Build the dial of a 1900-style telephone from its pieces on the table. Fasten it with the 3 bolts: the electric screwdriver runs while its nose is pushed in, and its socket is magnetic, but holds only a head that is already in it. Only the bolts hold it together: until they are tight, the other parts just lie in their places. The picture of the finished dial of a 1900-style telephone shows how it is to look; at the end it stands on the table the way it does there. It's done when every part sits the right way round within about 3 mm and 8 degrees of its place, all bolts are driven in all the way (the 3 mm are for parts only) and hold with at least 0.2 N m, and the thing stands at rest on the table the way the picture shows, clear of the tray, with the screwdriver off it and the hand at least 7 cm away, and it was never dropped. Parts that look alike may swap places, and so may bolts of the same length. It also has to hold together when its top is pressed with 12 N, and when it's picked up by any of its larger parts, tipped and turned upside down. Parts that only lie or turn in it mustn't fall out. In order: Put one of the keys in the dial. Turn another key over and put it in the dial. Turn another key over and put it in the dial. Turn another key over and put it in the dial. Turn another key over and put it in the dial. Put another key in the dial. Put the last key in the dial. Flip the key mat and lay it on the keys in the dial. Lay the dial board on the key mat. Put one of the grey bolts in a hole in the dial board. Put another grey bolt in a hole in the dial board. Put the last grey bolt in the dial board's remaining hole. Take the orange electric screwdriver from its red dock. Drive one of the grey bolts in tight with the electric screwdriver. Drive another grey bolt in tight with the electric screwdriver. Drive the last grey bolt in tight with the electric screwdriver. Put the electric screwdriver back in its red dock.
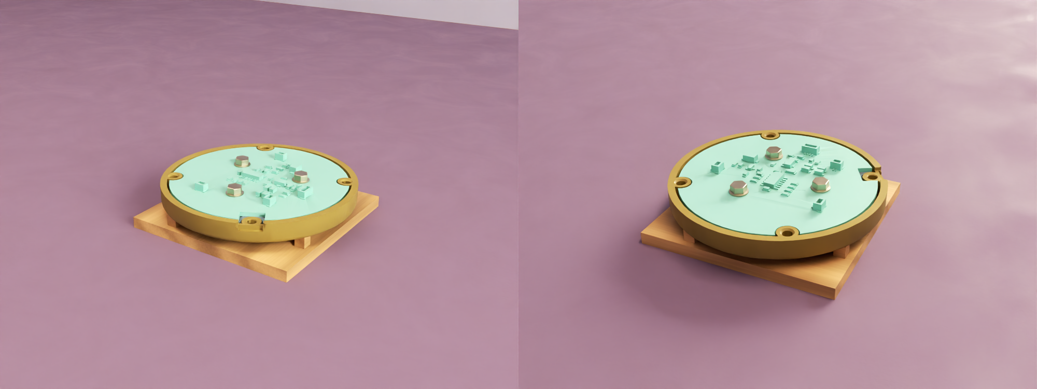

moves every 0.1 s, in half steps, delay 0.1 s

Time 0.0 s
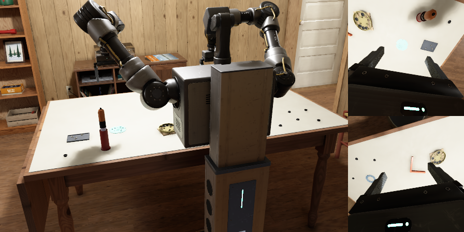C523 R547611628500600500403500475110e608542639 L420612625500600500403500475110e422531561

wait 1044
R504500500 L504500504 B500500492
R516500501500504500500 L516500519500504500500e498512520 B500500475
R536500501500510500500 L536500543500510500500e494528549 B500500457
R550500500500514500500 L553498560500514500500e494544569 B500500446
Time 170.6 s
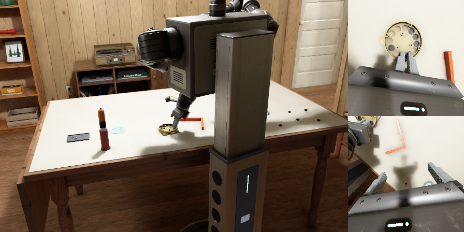C523 R542624670500600500510500600110e594530689 L496681638467591525549494587007e471582623

hold
hold
hold
hold
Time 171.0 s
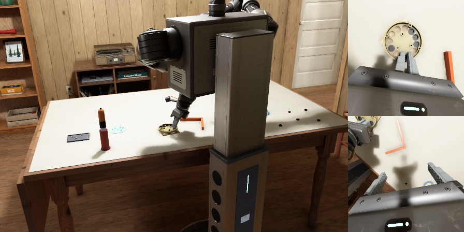C523 R542624670500600500510500600110e594530689 L496681638466591524549494587007e471582623

hold
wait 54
L498502500
L496508500
L496510502
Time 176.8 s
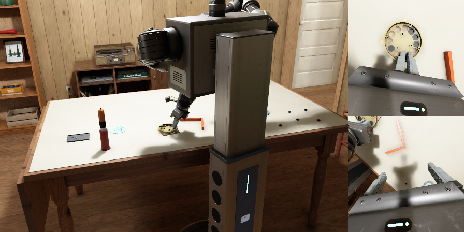C523 R542624670500600500510500600110e594530689 L496682638467591524549494587007e471582623

hold
L498502500
hold
hold
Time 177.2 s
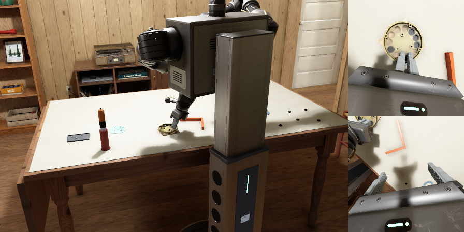C523 R542624670500600500510500600110e594530689 L495683638466591524549495587007e471583623

hold
hold
L502500500
L502500500500500500497
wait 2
L500500500
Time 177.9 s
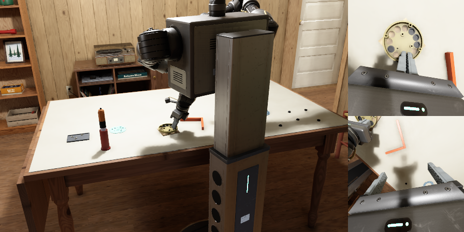C523 R542624670500600500510500600110e594530689 L495683638466591524549494587000e471583623

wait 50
L500496498500500500524
L498490496
L498486494
L495486490
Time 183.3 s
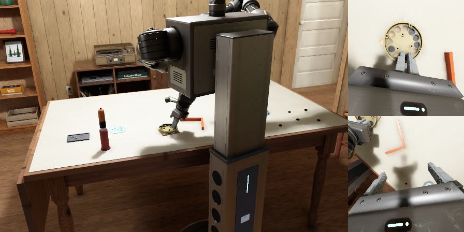C523 R542624670500600500510500600110e594530689 L495682638467591524549494587015e471583623

L495490490
hold
hold
hold
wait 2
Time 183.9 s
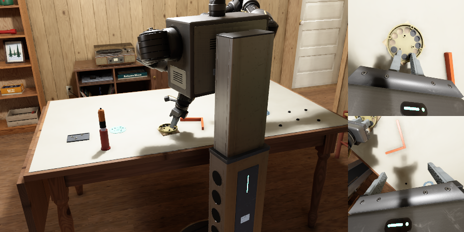C523 R542624670500600500510500600110e594530689 L495680636467591524549494587024e470582623

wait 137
R500500500500500500460
R502508500500506500460 L500490500
R502522498500516500460 L500474500e503474508
R506542498500530500460 L484464499498500498500e489450511
R508562495500542500460 L460468499496500494500
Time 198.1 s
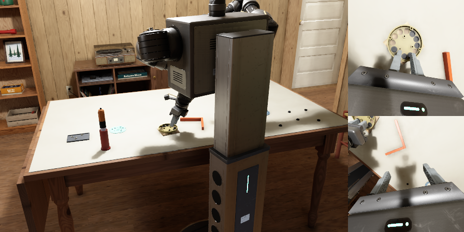C523 R543626670500600500517500599080e594531689 L494677636467591524549494587024e470580624

R510578495500552500460 L430478500493500491500
R509592493500562500467 L408486502493500489500e382464478
R513592491500568500500 L392488501491500487500e364472461
R521586488502570500500 L392492499489500485500
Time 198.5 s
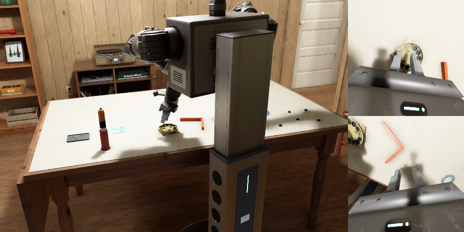C523 R545645669501600499557500582026e593547692 L477673637473594520548495587024e448570620

R529572486502570500500 L393492497489500485500
R535560483500570502500e520548500 L394490499491500487500
R541550481500572502500 L390490499491500487500e396474430
R545542480500572500500 L390490501491500485500
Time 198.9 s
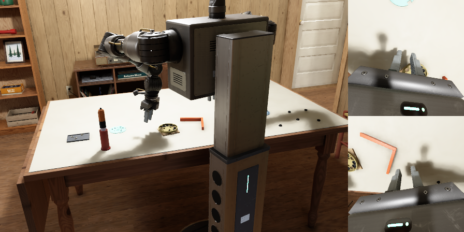C523 R551657666500600499586500551026e595556692 L458671636482597513548497588024e429567611

R546532478500570500500 L390488501491500485500
R550532476500570500500 L391496497489500487500
R550522476500570500500 L398490501491500487500
R552520476500570500500 L408490500491500489500
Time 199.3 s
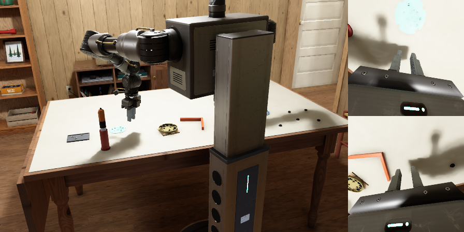C523 R560664662500600500600500504026e602562691 L437669637491599506548499588024e413562598

R554520473500572500500 L420490499493500491500
R554520473500572500500 L434492498495500492500
R554518475500570500500 L450494500496500494500
R554518475500570500500 L462496501496500494500
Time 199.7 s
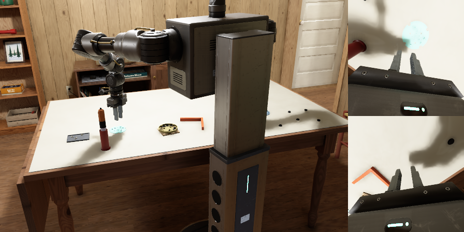C523 R570667657500600500590500456026e612568689 L421668636498600502548499588024e406560590

R554520475500570500500 L478496500
R554520475500570500500e549514482 L490498499
R550520476500566500500e552520478
R544520476500558500500e556528473
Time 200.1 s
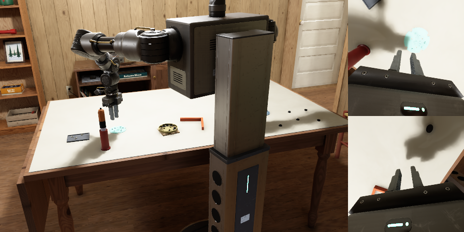C523 R581671652500600500559500419026e622572686 L417667637500600500548500588024e405560589

R537522481500550500500
R533522485500542500500
R523524490500528500500
R512524495500514500500
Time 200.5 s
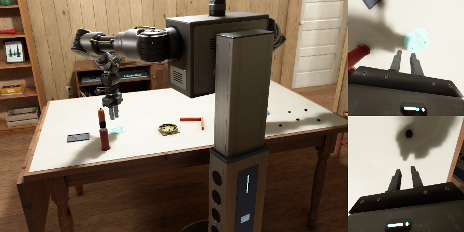C523 R588676648500600500529500404026e632576681 L417667637500600500548500588024e406560589

R504518498500506500500
hold
hold
hold
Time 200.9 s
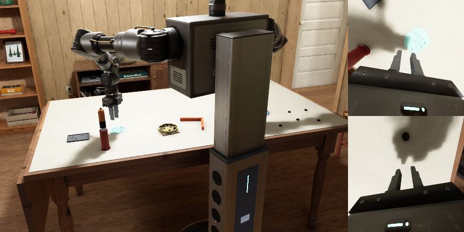C523 R589679648500600500525500403026e634579680 L417667637500600500548500588024e406560589

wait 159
R502500500498502498500
R506502500496512496500
R512502499491522493500
R522502500489536487500
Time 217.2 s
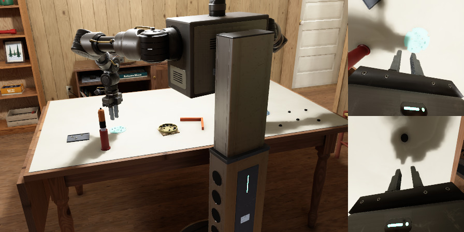C523 R590679648502600497518497402026e634578680 L417667637500600500548500588024e406560589

R530502499486548481500
R538504499486558475500
R542504498486564471500
R544502498485564467500
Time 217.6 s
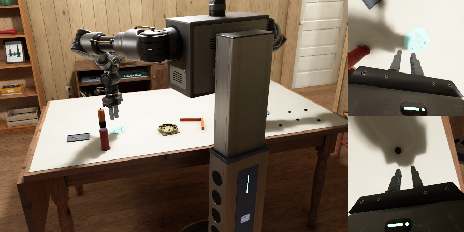C523 R597680647514598484479487403026e633577681 L417667637500600500548500588024e406560589

R544502498489562465500e487496507
R540502499491558465500
R534502499495550468500
R528502500496540472500
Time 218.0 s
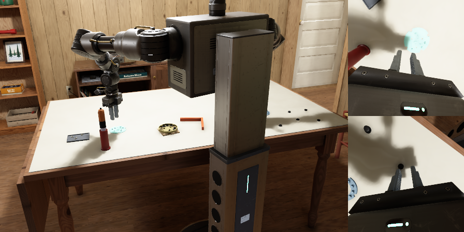C523 R605680647527591470440491420026e630577682 L417667637500600500548500588024e406560589

R522502498498532476500
R518500499499524482500
R512500499499516488500
R506500500500508494500
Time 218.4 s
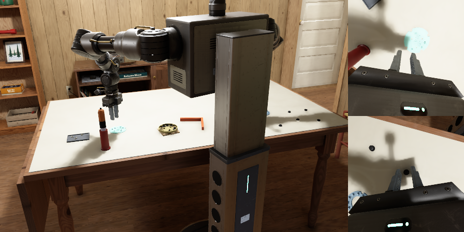C523 R609680647533587463426499432026e629578682 L417667637500600500548500588024e406560589

hold
hold
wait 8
R500506500
R498516502
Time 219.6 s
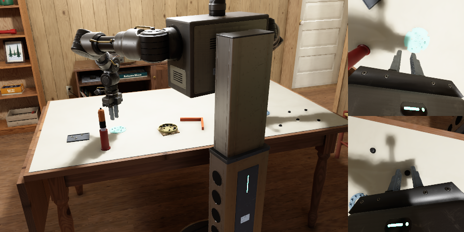C523 R609680647533587463425500433026e629578682 L417667637500600500548500588024e406560589

R498524502
R498526502
R500522500
R502516498
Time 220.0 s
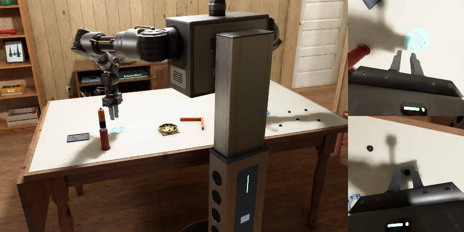C523 R609684647533587463426500433026e627581682 L417667637500600500548500588024e406560589

R502508498
R502502498
hold
hold
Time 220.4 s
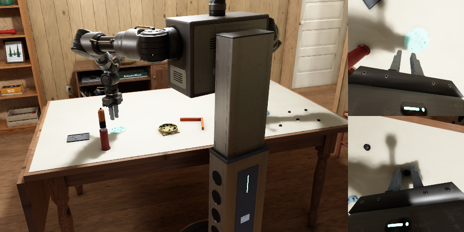C523 R609687647533587463426500433026e627583682 L417667637500600500548500588024e406560589

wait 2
R500500500500500498497
hold
R500500500500500500500
R500500500500500500497
hold
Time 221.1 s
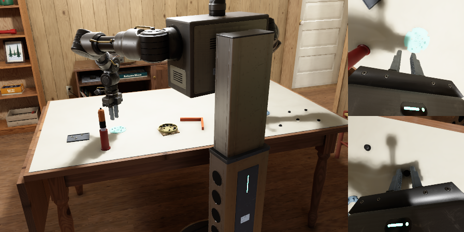C523 R609687647534586463425500433023e627583682 L417667637500600500548500588024e406560589

R500500498500500500497
hold
R500500500500500500497
hold
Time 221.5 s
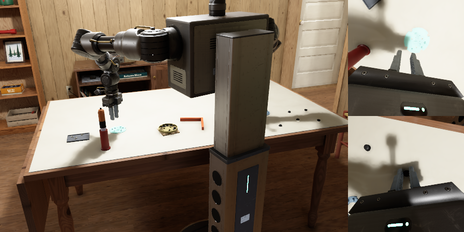C523 R609687647534586463425500433015e627583682 L417667637500600500548500588024e406560589

R500500500500500500497
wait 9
R500498500 L502500502500500500505
R500486500e500486506 L516498505501504494500
R498470500500500502500 L535496511503508486500
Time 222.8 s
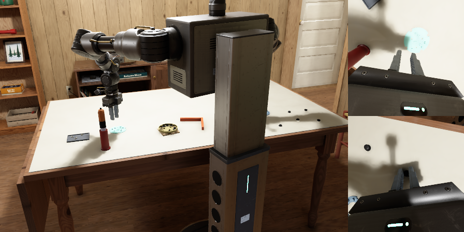C523 R609686647534586463425500433015e627583682 L418667637500600500548500588029e406560589

R486452501499498508500 L560490517506514475497
R470440502498494518500 L580484521509520465500
R438442507497490534500 L600480526515526459500
R411450511496484550500 L613478531518528452500
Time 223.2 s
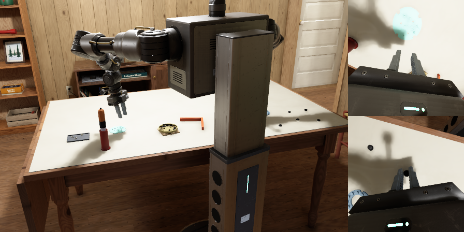C523 R605677647527589463428493431015e630576682 L430665640519598504556486582026e405561589

R389462515497482560500 L619478534522530450500
R379470518498480566500 L621478534524528450500
R377474518502478568500e531490485 L621476534526528450500
R379474518504478570500 L619472534528526450500
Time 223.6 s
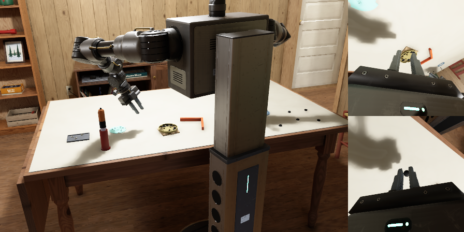C523 R583669651494593463446465423015e638571680 L454661647551585511561455565026e405566587

R379472518508480570500 L619472534532524451500
R379472518510482569500 L619474532534522451500
R377470518514484569500 L617472532534518451500
R379468520516484569500 L613470533536516451500
